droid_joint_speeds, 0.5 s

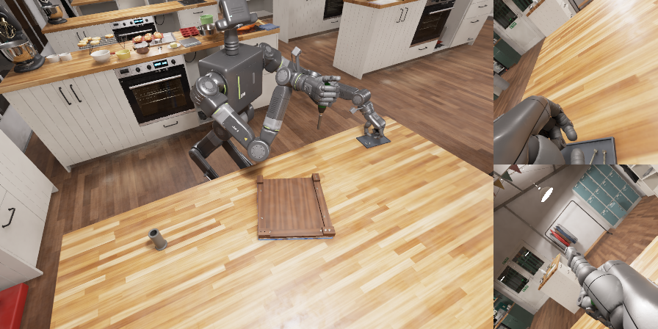R joints 51 0 -36 122 148 93 -61, 536 -59 464, 90 44 -2, 44 -90 1, 0, tips 66 95 80, 22 42 71, 5 42 72, -11 39 71, -29 45 75. L joints 49 39 -43 68 54 -48 0, 640 314 43, 10 -3 -99, -96 25 -11, 3, tips 18 -34 106, 18 -60 108, 7 -43 74, -10 -40 66, -21 -39 59. Torso joints 283. Base. Camera 724 -846 850, -46 56 -69, 81 58 -7

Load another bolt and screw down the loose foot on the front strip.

[0.00, 0.00, 0.00, 0.00, 0.00, 0.00, 0.00, 1.00, 0.000, 0.000, 0.000, 0.000, 0.000, 0.000, 0.000, 0.000, 0.000, 0.000, 0.000, 0.000, 0.000, 0.000, 0.000, -0.02, -0.01, 0.00, -0.02, -0.03, 0.03, 0.02, 0.97, 0.000, 0.000, 0.000, 0.000, 0.000, 0.000, 0.000, 0.000, 0.000, 0.000, 0.000, 0.000, 0.000, 0.000, 0.000, 0.000, 0.000, 0.000, 0.000]
